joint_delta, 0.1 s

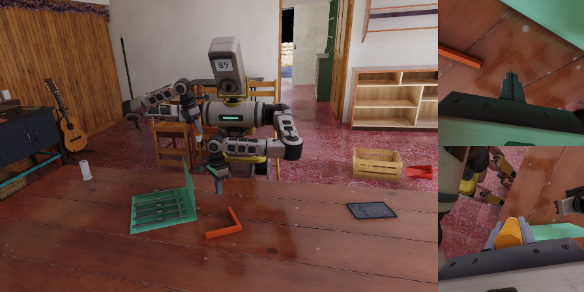R joints 107 49 -64 132 -45 97 147, 223 -124 1026, -15 21 -97, 80 60 0, 33. L joints 80 16 -84 101 -99 95 36, 387 1 819, 0 0 -100, -74 -67 0, 2. Torso joints 299. Base. Camera 1347 304 1417, -89 -27 -37, -26 96 -6

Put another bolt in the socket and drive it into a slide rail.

R512393474440468474522490 L504527500520503479294498
